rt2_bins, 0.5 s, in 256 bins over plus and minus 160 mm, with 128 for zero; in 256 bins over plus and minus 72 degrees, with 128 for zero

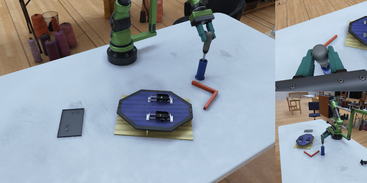R 360 259 230, 79 -15 -59, -18 -98 0, 34. Camera 1015 -469 768, -64 36 -68, 49 87 -1

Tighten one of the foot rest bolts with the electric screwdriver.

0 129 137 171 128 129 127 189
